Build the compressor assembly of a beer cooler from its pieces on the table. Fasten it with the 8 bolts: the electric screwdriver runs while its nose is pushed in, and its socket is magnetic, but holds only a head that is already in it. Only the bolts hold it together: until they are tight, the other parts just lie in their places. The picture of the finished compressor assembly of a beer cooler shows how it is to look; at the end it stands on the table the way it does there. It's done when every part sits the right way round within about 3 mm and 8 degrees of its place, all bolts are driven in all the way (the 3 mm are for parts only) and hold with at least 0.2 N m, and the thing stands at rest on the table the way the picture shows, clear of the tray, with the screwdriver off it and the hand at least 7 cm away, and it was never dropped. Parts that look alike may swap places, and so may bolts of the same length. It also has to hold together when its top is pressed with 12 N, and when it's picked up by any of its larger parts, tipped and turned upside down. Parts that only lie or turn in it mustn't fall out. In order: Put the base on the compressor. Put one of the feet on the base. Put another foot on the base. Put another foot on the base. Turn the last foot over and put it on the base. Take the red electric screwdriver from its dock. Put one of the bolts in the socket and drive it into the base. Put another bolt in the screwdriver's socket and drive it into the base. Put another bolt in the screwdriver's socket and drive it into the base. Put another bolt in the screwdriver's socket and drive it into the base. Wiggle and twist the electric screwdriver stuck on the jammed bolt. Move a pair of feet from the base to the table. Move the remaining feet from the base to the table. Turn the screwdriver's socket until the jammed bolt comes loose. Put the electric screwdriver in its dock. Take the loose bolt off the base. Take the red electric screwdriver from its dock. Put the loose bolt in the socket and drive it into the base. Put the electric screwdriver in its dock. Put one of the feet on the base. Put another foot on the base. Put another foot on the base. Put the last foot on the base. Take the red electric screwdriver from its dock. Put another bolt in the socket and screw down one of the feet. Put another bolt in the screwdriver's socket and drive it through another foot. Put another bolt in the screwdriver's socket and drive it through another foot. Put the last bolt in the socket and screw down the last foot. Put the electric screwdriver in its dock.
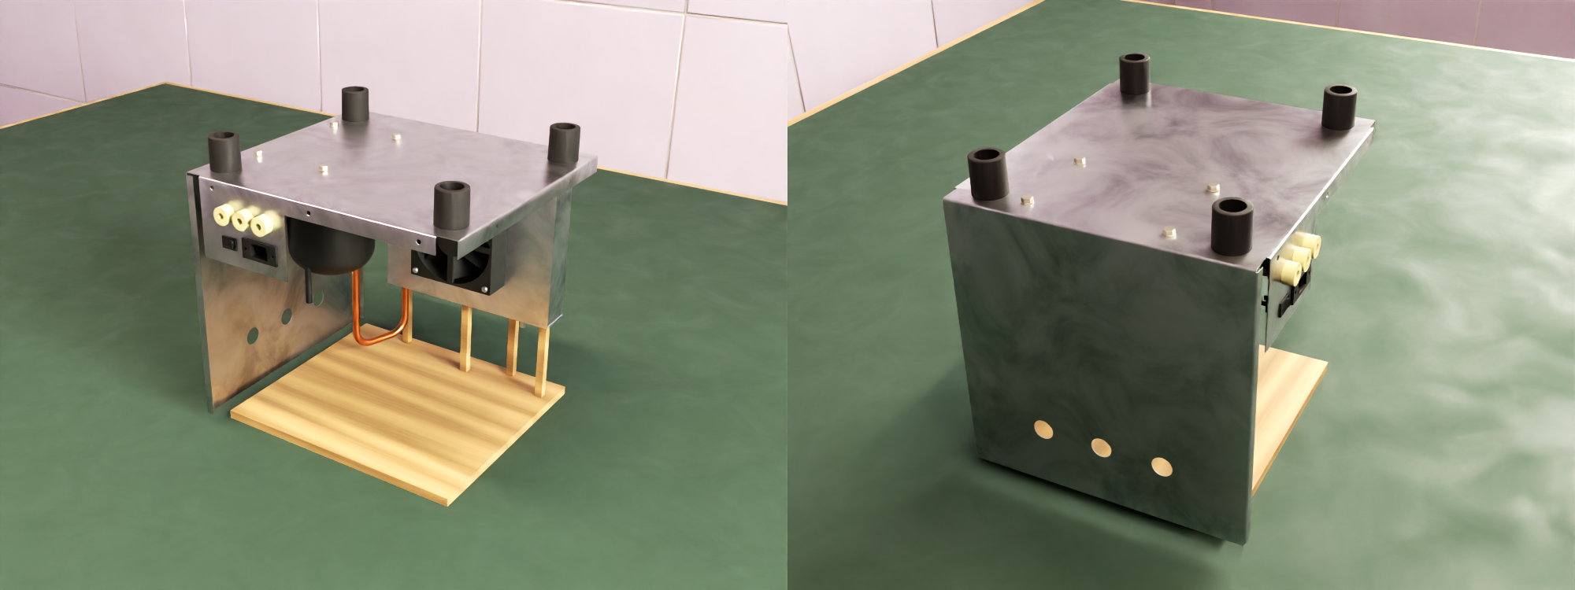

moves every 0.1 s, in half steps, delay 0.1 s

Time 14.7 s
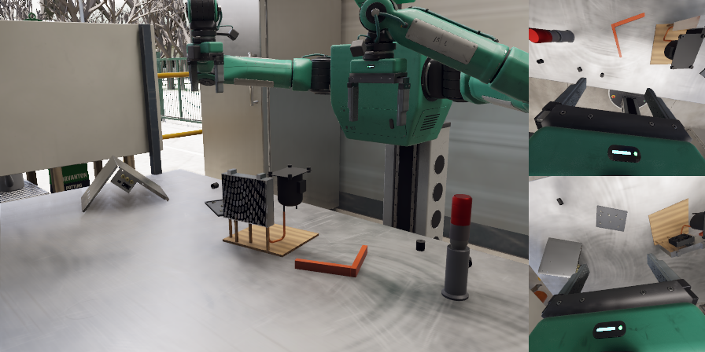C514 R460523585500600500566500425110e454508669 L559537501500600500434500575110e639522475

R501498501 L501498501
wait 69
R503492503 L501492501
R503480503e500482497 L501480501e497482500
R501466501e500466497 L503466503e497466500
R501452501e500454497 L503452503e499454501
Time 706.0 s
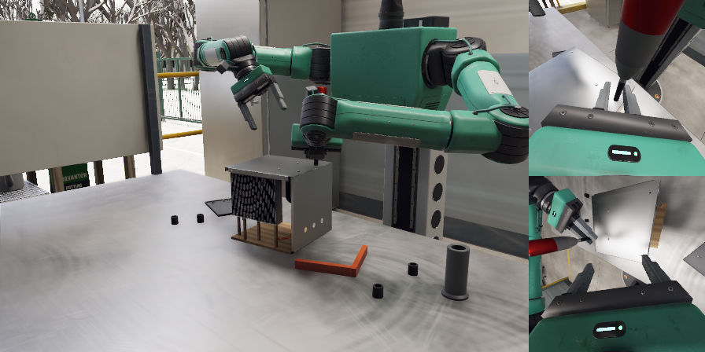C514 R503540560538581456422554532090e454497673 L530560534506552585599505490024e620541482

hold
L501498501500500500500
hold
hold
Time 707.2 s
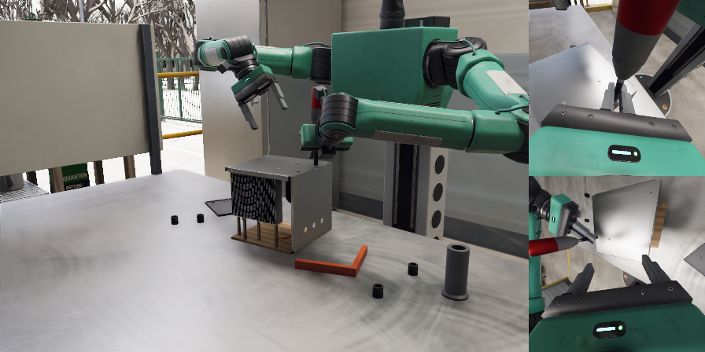C514 R503540560538581456422554532090e454497673 L530560534478552582597505522010e633541481

L494498500500464500500
L493496498500462500500
L493498498500462500500
L493498498500464500500
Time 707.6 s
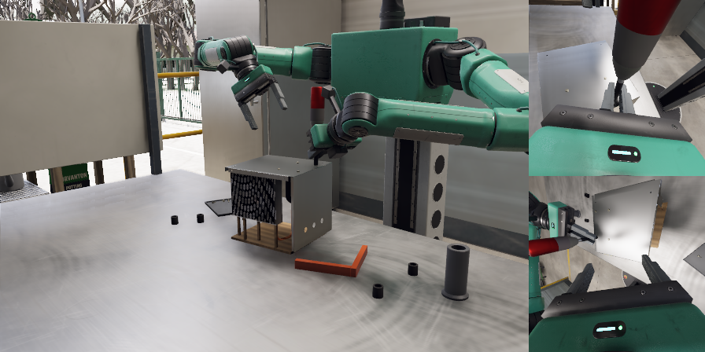C514 R503540560538581456422554532090e454497673 L529560534460552575589505545010e643540481

L495498497499462499500
L495498497500462500500
L495498497500464500500
L496500496499464499500
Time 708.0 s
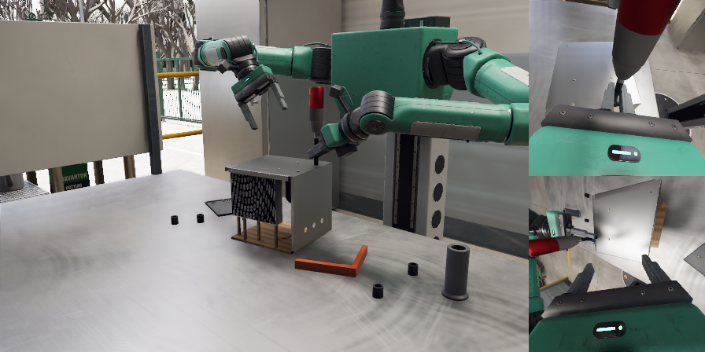C514 R503540560538581456422554532090e454497673 L528560533441552561574505567010e651537481

L496500496500464497500
L496500496501466499500
L497500497500476500500
hold
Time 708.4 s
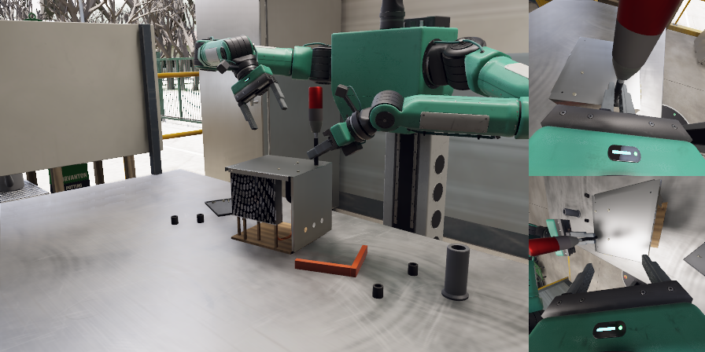C514 R503540560538581456422554532090e454497673 L528560533428552546557505582010e656533480

hold
hold
hold
hold
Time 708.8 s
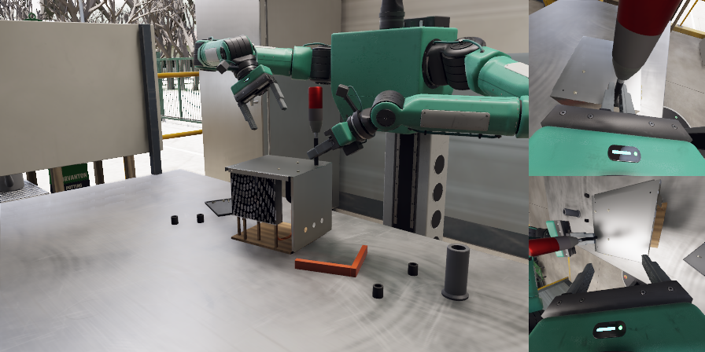C514 R503540560538581456422554532090e454497673 L528560533428552546556505583010e656533480

hold
hold
hold
hold
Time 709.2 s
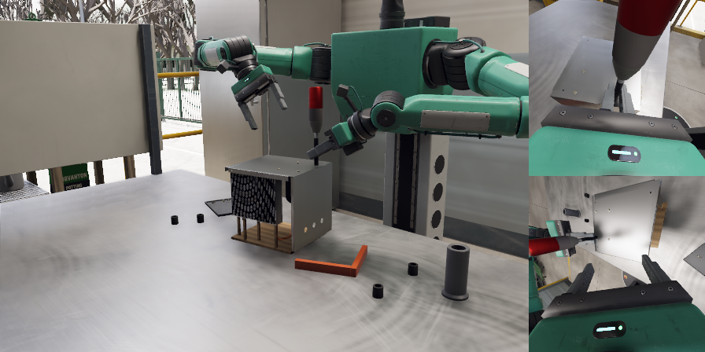C514 R503540560538581456422554532090e454497673 L528560533428552546556505583010e656533480

hold
hold
hold
L499498499500498500500
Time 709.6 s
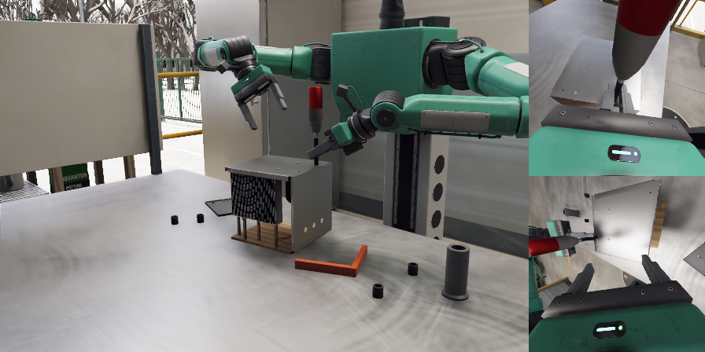C514 R503540560538581456422554532090e454497673 L528560533428552546556505583010e656533480

hold
hold
hold
hold
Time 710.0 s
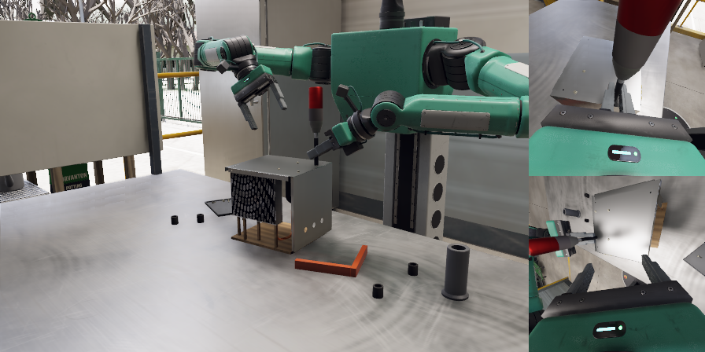C514 R503540560538581456422554532090e454497673 L528560533428552545556505583010e656533481

hold
hold
hold
L499500499500500500514
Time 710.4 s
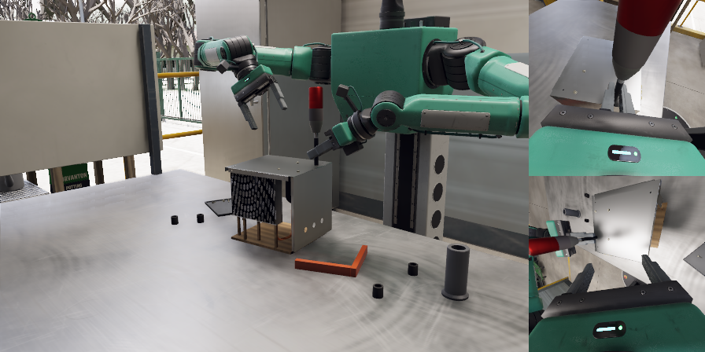C514 R503540560538581456422554532090e454497673 L528560533428552545556505583010e656533480

hold
L500498503
L503498506500512497500e489496497
L503498506500526497500
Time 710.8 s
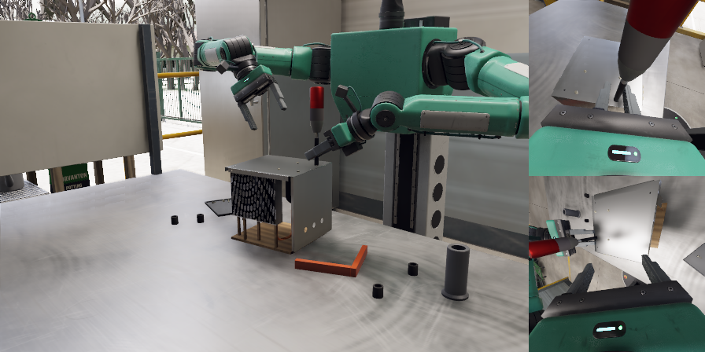C514 R503540560538581456422554532090e454497673 L527560533430553548558505581024e655533480

L504498504499534499500
L504500504499536499500
L504500504500536497500
L504498507500536497500
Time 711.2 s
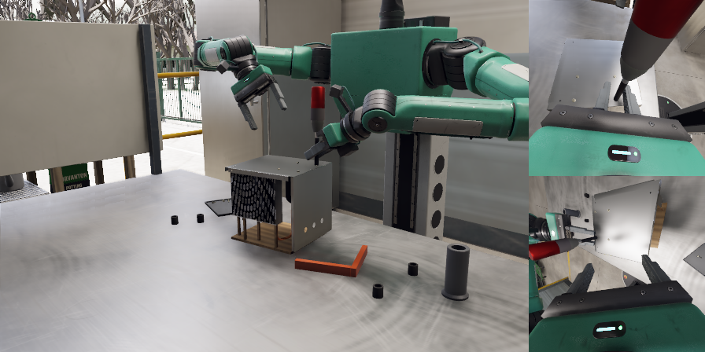C514 R503541560538581456422554532090e454497673 L528560533445554564577504563024e649535480

L504498507500536497500
L504498504499536499500
L505498503499536499500
L505498503500536497500
